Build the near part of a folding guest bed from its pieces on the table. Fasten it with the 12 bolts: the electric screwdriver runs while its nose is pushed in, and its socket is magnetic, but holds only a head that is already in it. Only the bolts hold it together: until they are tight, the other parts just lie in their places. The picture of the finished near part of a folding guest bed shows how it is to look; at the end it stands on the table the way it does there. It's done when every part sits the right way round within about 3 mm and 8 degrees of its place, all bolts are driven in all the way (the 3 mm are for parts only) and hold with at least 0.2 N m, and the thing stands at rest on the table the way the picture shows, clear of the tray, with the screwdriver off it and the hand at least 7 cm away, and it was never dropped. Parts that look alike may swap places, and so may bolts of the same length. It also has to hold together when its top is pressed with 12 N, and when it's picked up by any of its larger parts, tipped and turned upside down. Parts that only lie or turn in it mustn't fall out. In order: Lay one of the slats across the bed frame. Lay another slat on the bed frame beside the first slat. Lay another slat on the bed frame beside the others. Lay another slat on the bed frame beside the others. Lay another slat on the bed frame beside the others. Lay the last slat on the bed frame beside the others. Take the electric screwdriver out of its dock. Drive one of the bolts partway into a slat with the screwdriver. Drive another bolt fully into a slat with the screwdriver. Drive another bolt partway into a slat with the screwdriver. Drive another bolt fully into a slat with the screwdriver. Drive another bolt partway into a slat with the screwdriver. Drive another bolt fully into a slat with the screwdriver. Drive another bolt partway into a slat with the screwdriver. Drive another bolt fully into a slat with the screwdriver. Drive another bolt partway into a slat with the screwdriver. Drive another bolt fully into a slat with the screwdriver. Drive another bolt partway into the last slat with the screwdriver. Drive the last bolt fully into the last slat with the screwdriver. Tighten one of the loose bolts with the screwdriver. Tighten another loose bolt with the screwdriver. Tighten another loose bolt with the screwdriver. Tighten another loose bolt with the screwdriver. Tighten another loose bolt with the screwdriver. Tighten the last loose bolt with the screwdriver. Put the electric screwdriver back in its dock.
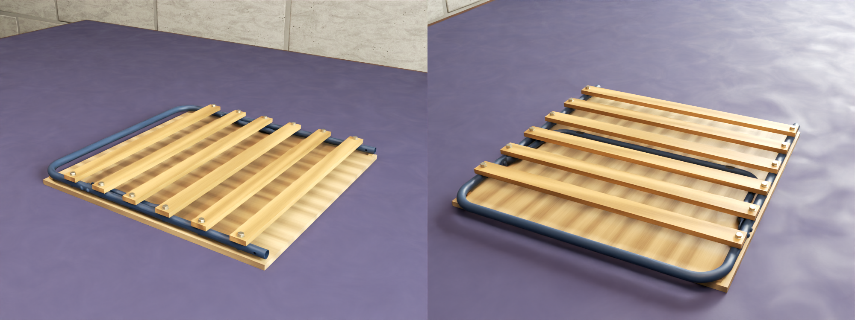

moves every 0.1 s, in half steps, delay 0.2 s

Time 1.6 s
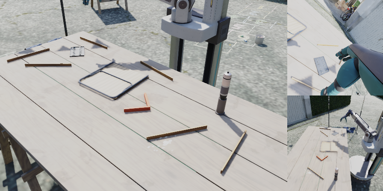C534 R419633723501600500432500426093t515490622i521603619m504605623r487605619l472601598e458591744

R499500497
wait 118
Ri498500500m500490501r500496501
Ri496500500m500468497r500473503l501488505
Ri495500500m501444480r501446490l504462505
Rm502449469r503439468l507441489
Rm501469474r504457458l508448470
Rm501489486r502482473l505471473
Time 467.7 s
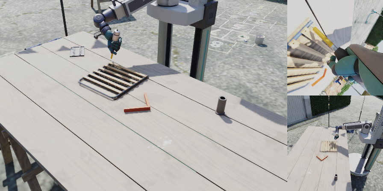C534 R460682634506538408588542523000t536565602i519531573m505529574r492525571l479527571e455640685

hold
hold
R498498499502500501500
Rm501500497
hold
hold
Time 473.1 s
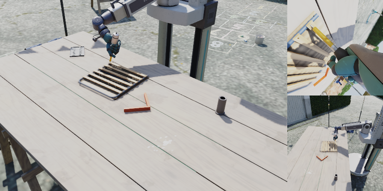C534 R458684629505539408587543523000t536565602i519531573m506529574r492525571l479527571e453642680

R497498501499500497500
R498496506496500494500
R495494509493500491500m500501497r500503482
R490492511491500490500i500500490
R487490513487500487500
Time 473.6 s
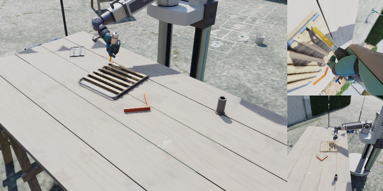C534 R458683629506537407588542522000t536565602i519531573m506529574r491525571l479527571e452642681

R485490512487500487500t498505497
R483490511488500485500
R485492512488500485500
R487492514486500487500m500500497
R487494514486500487500i501500490r500502481
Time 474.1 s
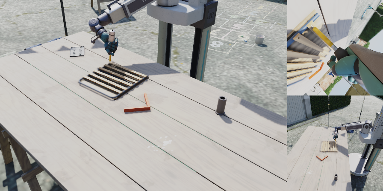C534 R455681632510525404592534518000t536565602i519532573m506529574r492525571l479527571e447647685

R485494514487500487500t498504498
R488496511493500491500
R494498504
Rm500499497
hold
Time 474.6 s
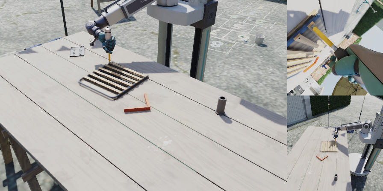C534 R452679635512512401596526514000t536565602i519532574m506529574r492525570l479527571e442652690

Rr501503481
hold
R500498500
R499496502
R501496503
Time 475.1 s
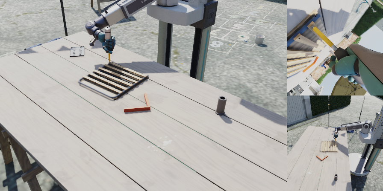C534 R452679635512512401596526514000t536565602i519532574m506529574r492525571l479527571e441653690

R501500504
R501504503r500502481
R499504502
R500504500
R501502503
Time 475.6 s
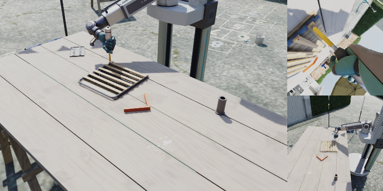C534 R452679636512512401596526514000t536565602i519532574m506529574r492525570l479527571e442653691

R502502505
R500500500
R495500496r500502482
R494500494
R496500494
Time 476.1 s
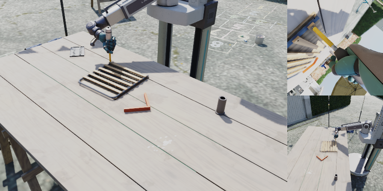C534 R453680636512512401596526514000t536565602i519532574m505529574r492525570l479527571e442653691

R498500499m500500498
R501500503l503500478
R502500505
hold
R498500499
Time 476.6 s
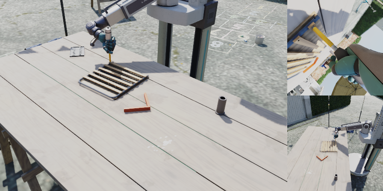C534 R453680636511512401596525514000t536565602i519532574m505529574r492525571l479527571e442653691

R497500497
R495500496t498503498l504500478
R495500496
R498500499m500500497
R499500502
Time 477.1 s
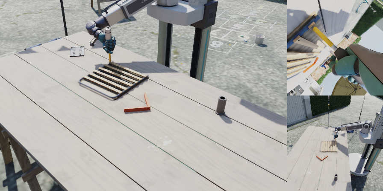C534 R452680636512513401596525514000t536565601i519532574m505529574r492525571l479527571e442653691

R501500504
hold
hold
R499500497
Rr499502482
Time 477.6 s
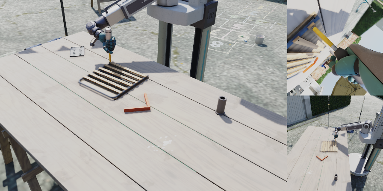C534 R452680636511512401596525514000t536565601i519532574m505529574r492525571l479527571e442653691

hold
Rt498504499
hold
hold
Rr500503482
Rt497504497
hold
hold
Rt498504498r500503482
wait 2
R498500499
R498502499r501503482
R498504499
Ri501500489
hold
R498504499
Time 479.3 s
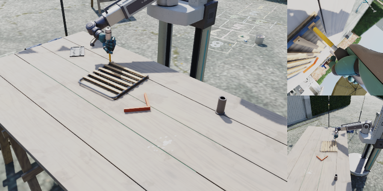C534 R452680636512513401596525514000t536565602i519532574m505529574r492525571l479527571e442653691

hold
R501504498r500502481
hold
hold
hold
R498504499
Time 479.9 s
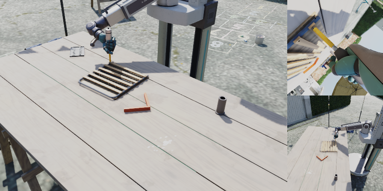C534 R453680636511513402596526515000t536565602i519531574m505529574r492525570l479527571e442653690

hold
hold
hold
R498504499
hold
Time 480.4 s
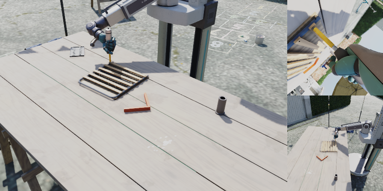C534 R453680636512513402596526515000t536565602i519531574m505529574r492525570l479527571e442653690

hold
R500504500
Rr500502482
R498504499m501500497
R498504499
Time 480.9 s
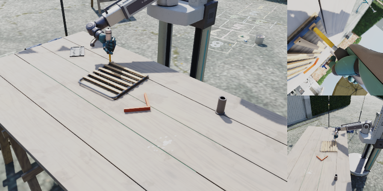C534 R453681636512513402596526515000t536565602i519531574m505529574r492525570l479527571e442654690

hold
hold
hold
Rm500500497
hold
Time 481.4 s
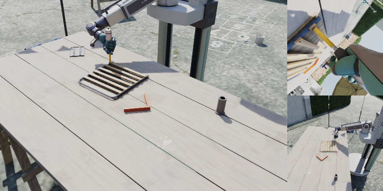C534 R453681636512513402596526515000t536565602i519531574m506529574r492525570l479527571e442654690

hold
hold
hold
Rm499500497
hold
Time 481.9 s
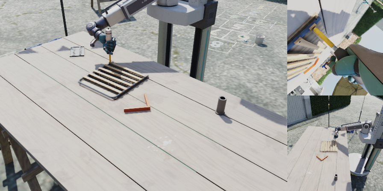C534 R453681636512513402596526515000t536565602i519531574m506529574r492525570l479527571e442654690

hold
Rt498505497
R498504499i501499489
hold
Rm501500497
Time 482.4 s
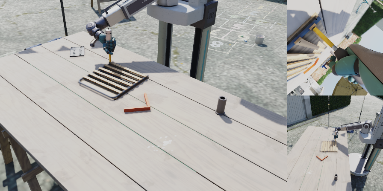C534 R453681636512513402596526515000t536565602i519531574m505529574r492525570l479527571e442654690

R498504499
hold
hold
R498504499
hold
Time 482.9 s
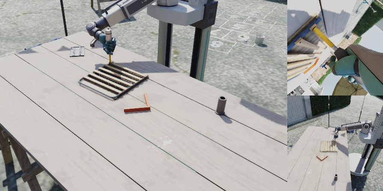C534 R453681636512513402596526515000t536565602i519531574m506529574r492525570l479527571e442654690

hold
hold
R500504500l505500477
hold
R498504499
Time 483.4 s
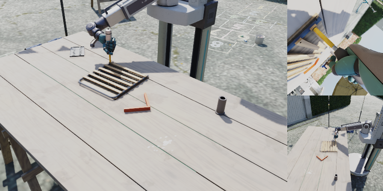C534 R453681636512513402596526515000t536565602i519531574m506529574r492525570l479527571e442654690

Rt498504498
R498504499i500500489l504500478
hold
Rm500500498
hold
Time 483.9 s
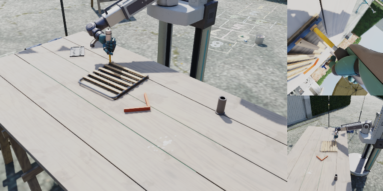C534 R453682636512513402595526515000t536565602i519531574m506529574r492525570l479527571e442654690

R498504499
Ri501500489
Rl503500478
Rm499500497
R498506499
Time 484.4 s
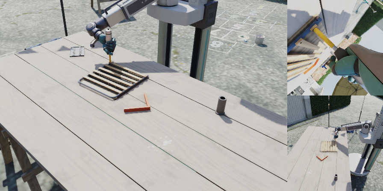C534 R453682636512513402596526515000t536565602i519531574m506529574r492525570l479527571e442654690

hold
R498504499
hold
Rm501500497
hold
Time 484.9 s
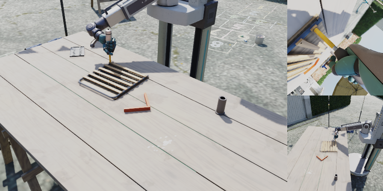C534 R453682636512513402596526515000t536565602i519531574m505529574r492525570l479527571e442655690

Rl504500478
hold
hold
hold
hold
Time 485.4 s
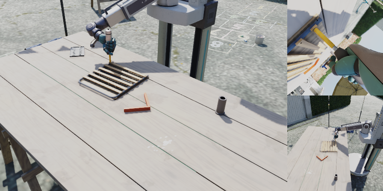C534 R453682636512513402596526515000t536565602i519531574m506529574r492525570l479527571e442655690

hold
Rr500503482
R500500500
R499498502
R503502497504500506500
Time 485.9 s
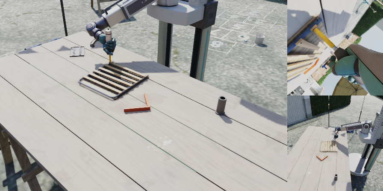C534 R453682636512513402596526515000t536565602i519531574m506529574r492525570l479527571e442655690

R510506491513500513500
R516508484521500518500
R517508481524500521500
R517508481524500523500
R517508482524500523500i501500489
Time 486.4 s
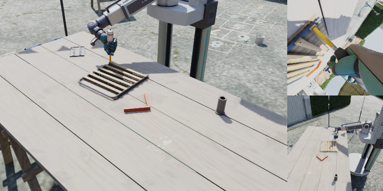C534 R455683634510522403593532517000t536565602i519531574m506529574r492525570l479527571e446650688

R517510482526500524500
R517514482528500524500
R512510489521500518500
R506504496
hold
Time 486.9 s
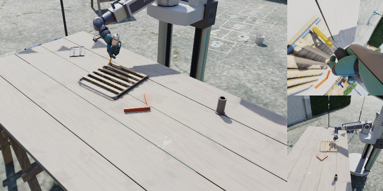C534 R459687629504543410585546526000t536565602i519531574m506529574r492525570l479527571e455641679

hold
Rl504501478
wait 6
Rl504500478
Ri501501489
R497498501500500500500
hold
Rt499504497
hold
